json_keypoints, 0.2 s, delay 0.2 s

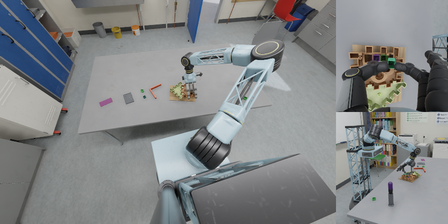R 596 -199 68, -34 -14 -93, -90 32 29, 12, tips 0 -20 158, 30 94 176, 0 15 160, -30 94 176. Base. Camera 3 186 880, 47 -13 -88, -26 -96 0
{"arm": {"points": [637.5, -181.7, 179.4, 610.7, -203.8, 63.4, 581.7, -193.6, 72.7], "thumb": [0.0, -20.0, 158.1], "index": [30.3, 94.3, 176.3], "middle": [0.0, 15.4, 159.8], "ring": [-30.3, 94.4, 176.1]}, "base": [0.0, 0.0, 0.000]}

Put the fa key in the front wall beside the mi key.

{"arm": {"points": [633.4, -181.0, 168.6, 601.2, -205.0, 55.1, 583.0, -198.7, 60.7], "thumb": [0.0, -16.5, 156.0], "index": [30.3, 94.3, 176.8], "middle": [0.0, 10.1, 157.5], "ring": [-30.3, 94.4, 176.7]}}
